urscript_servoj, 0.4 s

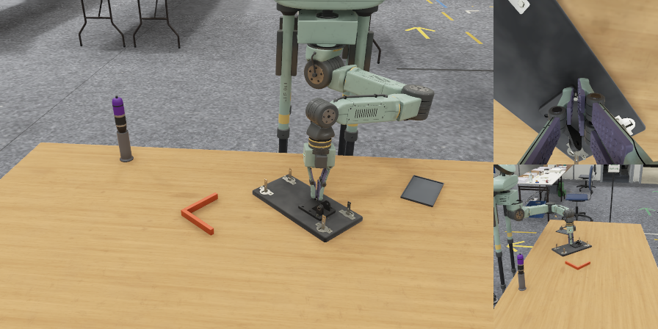R joints -54 87 84 115 -86 -95 -67, 691 -26 44, 8 0 -100, -10 99 0, 5. Torso joints 602. Base. Camera 1839 -107 788, -86 -9 -50, -10 99 -1
servoj([-0.9342, 1.5212, 1.4629, 2.0042, -1.4969, -1.6548, -1.1649])
rq_move(244)
set_torso([0.602])
set_base([0.000, 0.000, 0.0000])

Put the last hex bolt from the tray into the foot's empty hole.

servoj([-0.9310, 1.5215, 1.4612, 2.0068, -1.4973, -1.6556, -1.1710])
rq_move(255)
